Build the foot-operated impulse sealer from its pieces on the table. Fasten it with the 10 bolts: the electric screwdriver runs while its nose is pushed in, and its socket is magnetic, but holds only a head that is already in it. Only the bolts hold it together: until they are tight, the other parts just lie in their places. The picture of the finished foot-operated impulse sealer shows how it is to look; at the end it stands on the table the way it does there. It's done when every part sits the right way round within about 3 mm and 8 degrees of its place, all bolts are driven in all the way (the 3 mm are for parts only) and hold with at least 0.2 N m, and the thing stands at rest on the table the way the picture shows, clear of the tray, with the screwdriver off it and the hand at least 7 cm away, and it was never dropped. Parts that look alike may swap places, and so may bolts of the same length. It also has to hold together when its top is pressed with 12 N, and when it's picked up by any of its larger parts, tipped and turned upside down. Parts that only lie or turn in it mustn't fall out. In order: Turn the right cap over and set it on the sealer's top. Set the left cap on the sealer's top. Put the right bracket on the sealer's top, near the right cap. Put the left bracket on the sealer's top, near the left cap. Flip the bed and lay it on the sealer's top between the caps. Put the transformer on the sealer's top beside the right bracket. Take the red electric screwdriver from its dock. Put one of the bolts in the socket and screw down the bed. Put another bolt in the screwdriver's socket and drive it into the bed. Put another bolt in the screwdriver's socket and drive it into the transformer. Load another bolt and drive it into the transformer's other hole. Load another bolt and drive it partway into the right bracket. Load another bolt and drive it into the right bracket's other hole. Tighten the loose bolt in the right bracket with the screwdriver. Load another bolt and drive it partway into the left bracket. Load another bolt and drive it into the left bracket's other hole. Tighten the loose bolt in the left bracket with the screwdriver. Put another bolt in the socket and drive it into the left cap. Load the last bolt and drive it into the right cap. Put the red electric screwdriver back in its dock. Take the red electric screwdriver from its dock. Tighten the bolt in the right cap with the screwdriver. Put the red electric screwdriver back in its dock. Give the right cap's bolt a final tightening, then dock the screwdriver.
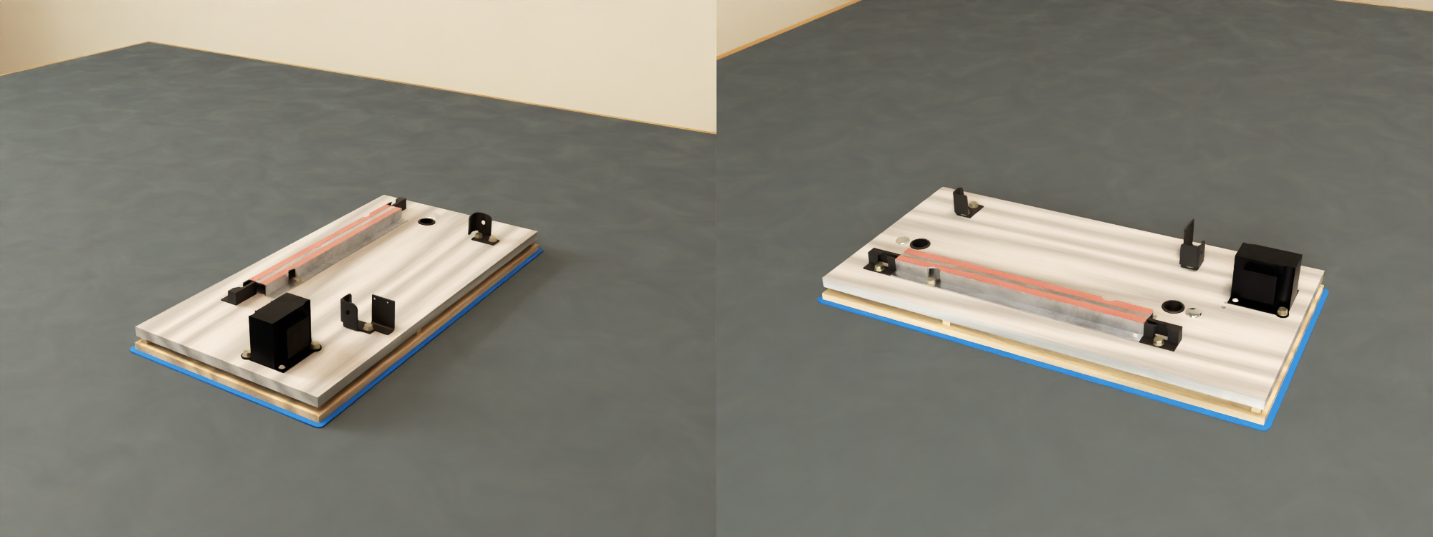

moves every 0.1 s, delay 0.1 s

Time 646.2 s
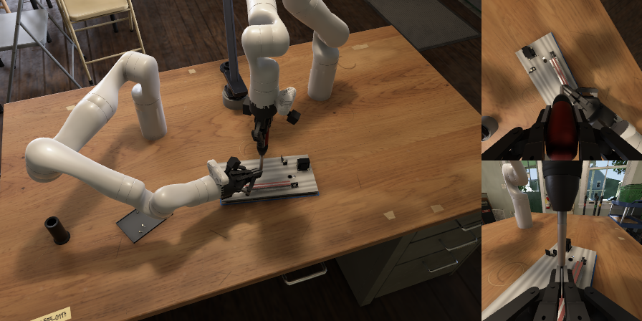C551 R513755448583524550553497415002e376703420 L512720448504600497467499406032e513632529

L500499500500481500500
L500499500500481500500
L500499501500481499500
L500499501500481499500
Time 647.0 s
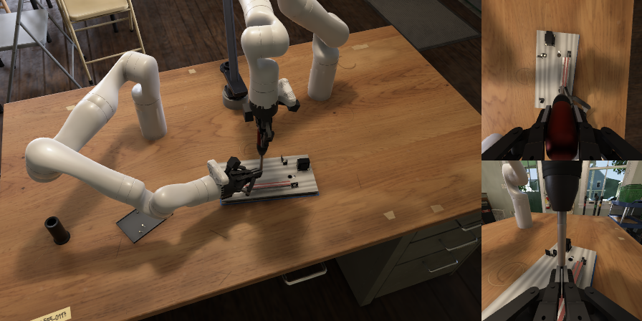C551 R513755448583524550553497415002e376703420 L513720447504600499523498403032e508637528

L499499500500493499500
L500499500500503500500
L501499500
L501499500500502500500
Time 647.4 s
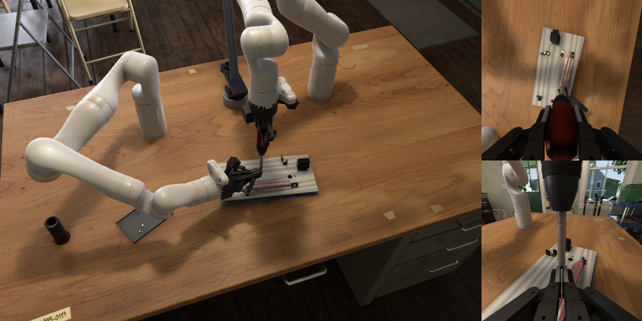C551 R513755448583524550553497415002e376703420 L513720447505600500530498405032e506638528

hold
hold
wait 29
R500500500500500500514
R500500500500500500505
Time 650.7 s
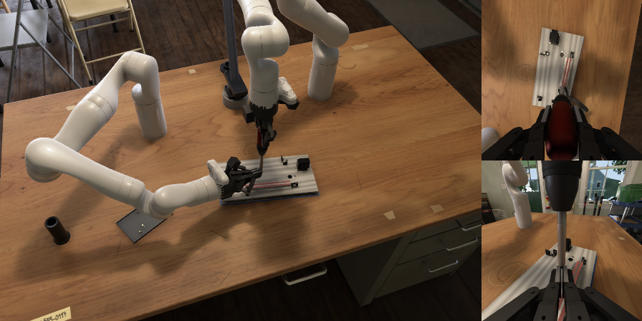C551 R513755448583524550553497415002e376703420 L513720447505600500529498404032e507638528

hold
hold
hold
hold
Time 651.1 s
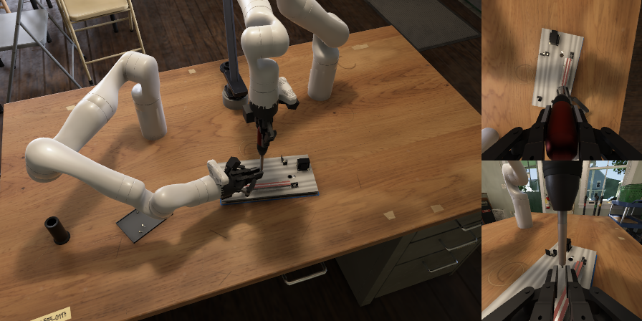C551 R513755448583524550553497415011e376703420 L513720447505600500529498404032e507638528

hold
hold
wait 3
R496500497 L499497500
R491500495 L498494501500502500500
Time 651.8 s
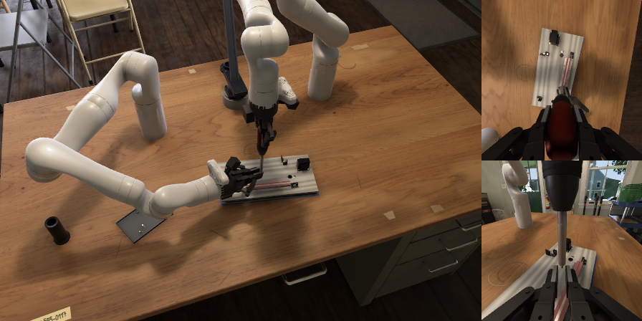C551 R513755448583524550553497415011e376703420 L513720447505600500529498404032e507638528

R485501490501501501500 L496491502500505500500
R482502488502501502500 L493490504500509500500
R480501485503502505500 L489491507500513500500
R481500487506502508500 L486494511500516500500
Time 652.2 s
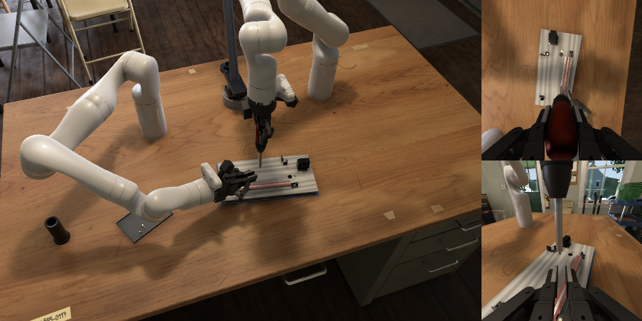C551 R507756444583525550552499414011e371702422 L512717448505600500522498402032e508636529

R484500489508504511500 L484498512500517500500
R487500492510505512500 L483502513500518500500
R488499494511505513500 L483506514500518500500
R487501494511506514500 L482508514500519501500e496498515
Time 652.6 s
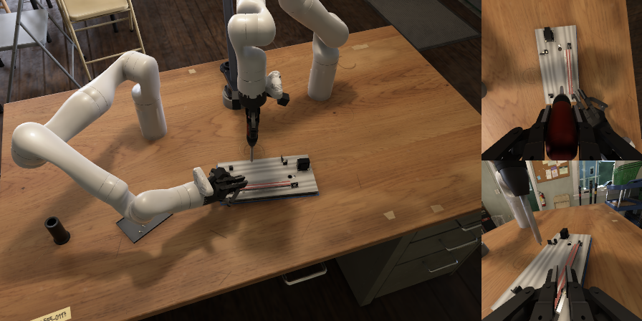C551 R500756440582531548546516413011e370692424 L505717454505600499497499400032e508634535

R488500494510506514500 L483510514500519500500
R488499495510506514500 L483511513500518500500
R489499495510507514500 L483511513500518500500
R488500495510508514500 L483512512499518500500
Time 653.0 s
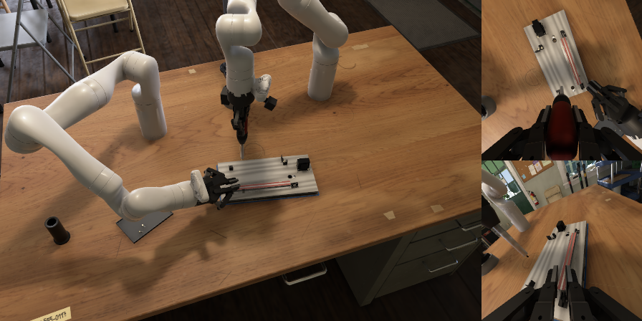C551 R495756437579539547532538413011e372680425 L497721461504600498470499405032e506633540

R488500495510508513500 L484513512499518500500
R488500495510508513500 L486514512500518500500
R488500495510508513500 L489513509500516500500
R488500495510509513500 L492513507500513500500
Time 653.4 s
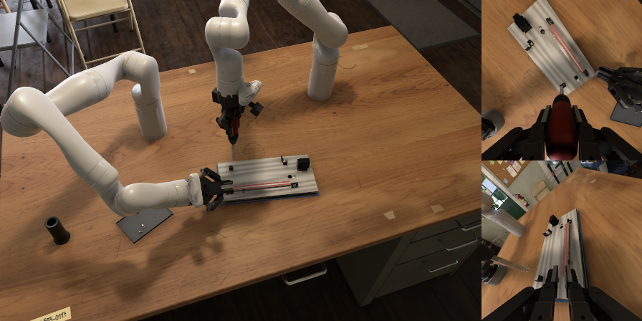C551 R489756435576548544512556418011e375668428 L490727467503600496445499417032e506632545

R487501495509509513500 L494510505500510500500
R488500496509509513500 L496506503500507500500
R488500495509509513500 L498502501
R487500495509510513500
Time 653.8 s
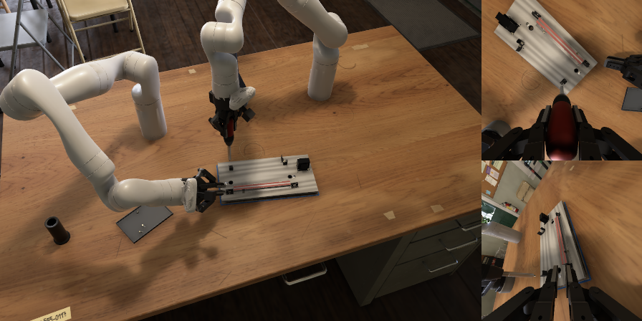C551 R484757433572556542490568427011e379658431 L487732469503600496432499426032e505633546

R487500495509511513500
R487500497509510513500
R488500496508510513500
R488500494508511512500
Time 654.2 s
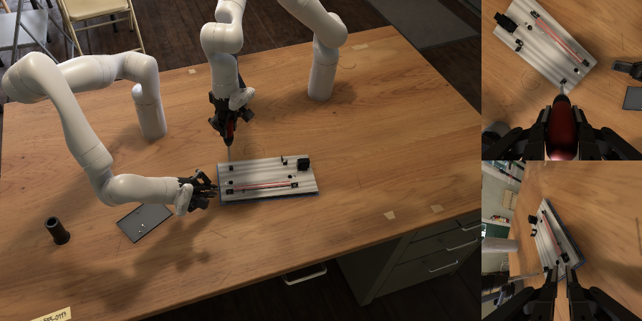C551 R478757432567563539466573441011e384649434 L487732469503600496432499427032e505633546

R488501495508512512500
R487501495507512512500
R488500496507512512500
R488500496507512512500
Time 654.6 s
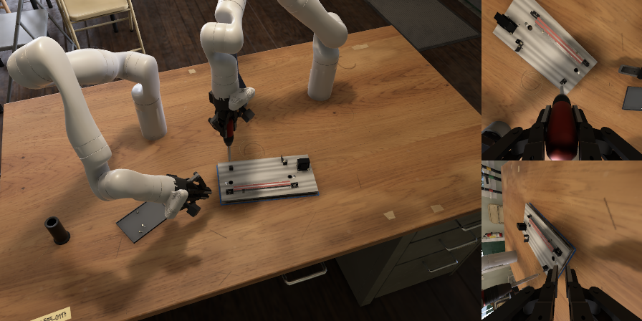C551 R472757430562570536444571457011e390641438 L487732469503600496432499427032e505633546

R488500496507512512500
R487500495507513512500
R488501496507513511500
R488501496506513511500
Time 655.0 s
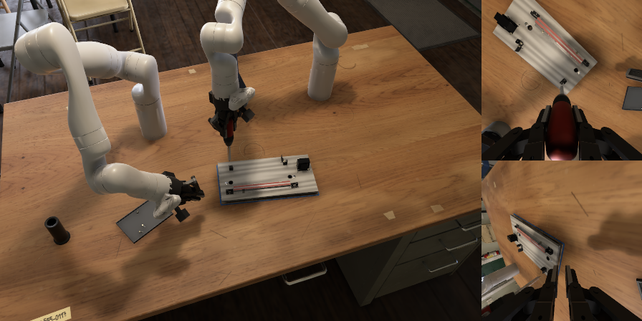C551 R466757428556576533426564478011e395635441 L487732469503600496432499427032e505633546

R487501496506514511500
R487500496506514511500
R487501496506514511500
R488500496505514511500
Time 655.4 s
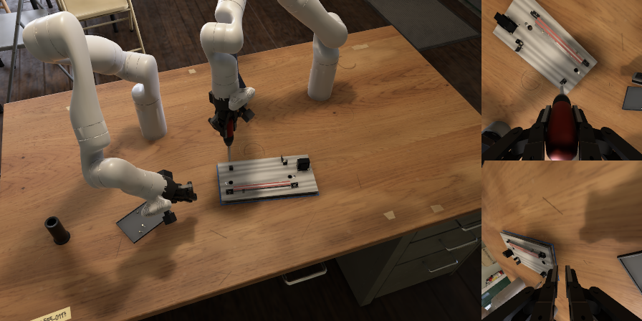C551 R461757426550582530415552500011e401630445 L487732469503600496432499427032e505633546

R487501496505514511500
R488501496505514510500
R488502496505515510500
R488501496504515510500
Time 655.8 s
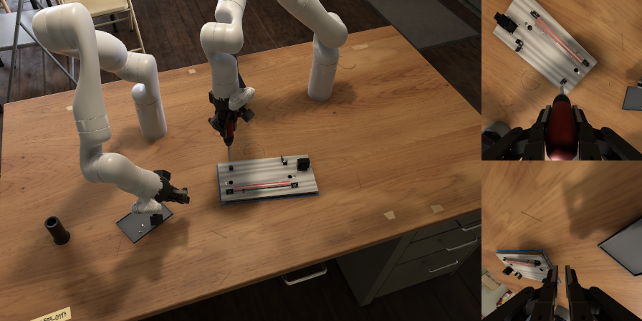C551 R455758425543586527410538523011e406626448 L487732469503600496432499427032e505633546

R488502496504515510500
R488501496504515510500
R488501496504516510500
R488501497503516509500
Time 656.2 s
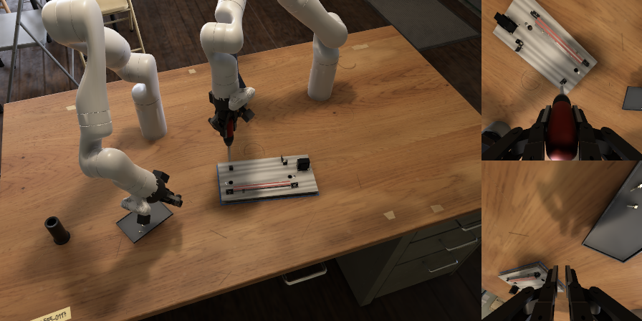C551 R450758423536590523414523546011e411623450 L487732469503600496432499427032e505633546

R488501496503516509500
R487501495503516509500
R488502496502516509500
R487502497502516509500
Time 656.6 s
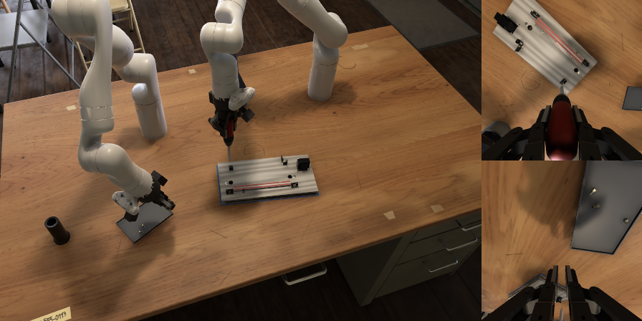C551 R445758422530593520426509566011e416621453 L487732469503600496432499427032e505633546

R488502497502516508500
R487503496501517508500
R488503496501517508500
R488503496501517508500
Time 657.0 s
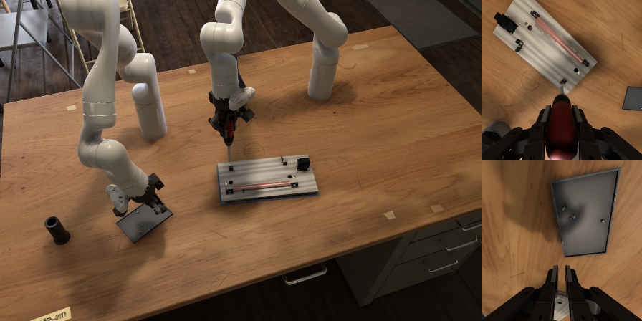C551 R439759421523596516444499583011e421620455 L487732469503600496432499427032e505633546

R488503496501517507500
R488503497501517507500
R488503497500517507500
R489503498499517507500
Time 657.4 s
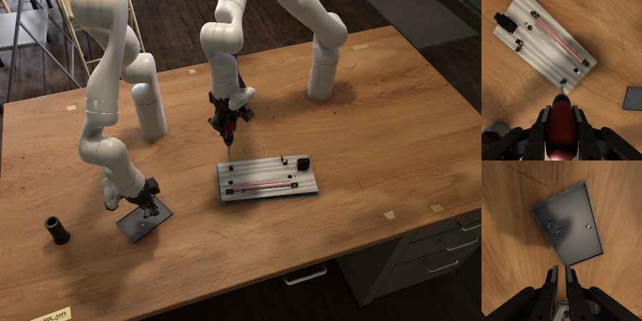C551 R434761419516598513467493594011e425619456 L487732469503600496432499427032e505633546

R489504497499517507500
R488504497499517507500
R488505497499517507500
R490506498499518506500
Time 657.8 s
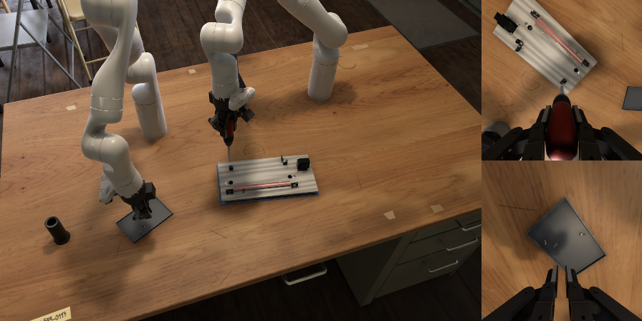C551 R429762418509599508494492599011e430619457 L487732469503600496432499427032e505633546

R490508497498518506500
R490509497498517506500
R493508498498515505500
R495507498498513504500
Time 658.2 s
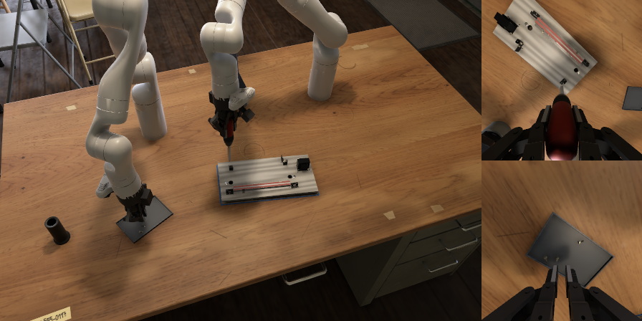C551 R425766417503600505521495598011e436620456 L487732469503600496432499427032e505633546

R497507498499510503500
R498505499499507502500
R499502500
R500501501
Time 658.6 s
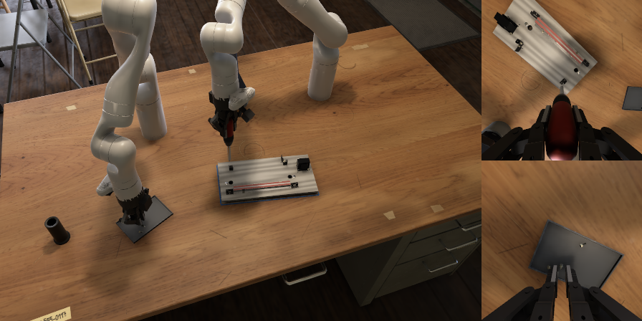C551 R424768416499600503536498593011e440622455 L487732469503600496432499427032e505633546

hold
hold
hold
hold
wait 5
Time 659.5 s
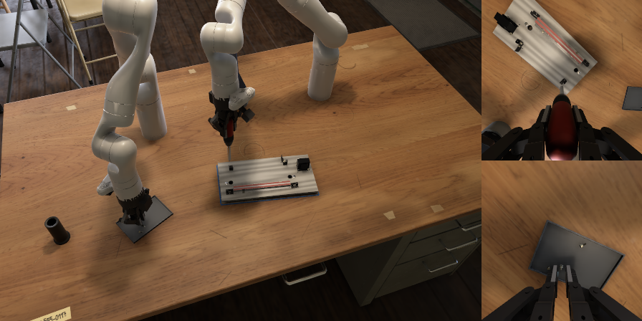C551 R424769416499600503536498593011e440622455 L487732469503600496432499427032e505632546

hold
hold
hold
hold
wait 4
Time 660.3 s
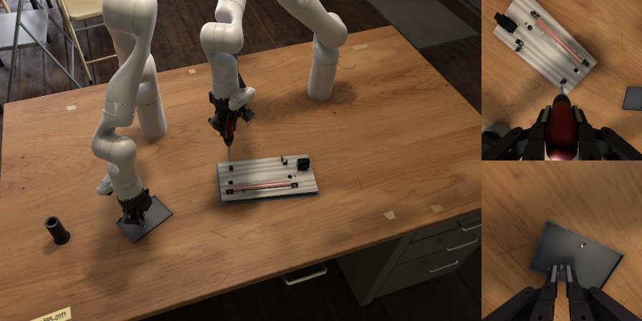C551 R424769416499600502536498593011e440622455 L487732469503600496432499427032e505632546

hold
hold
hold
hold
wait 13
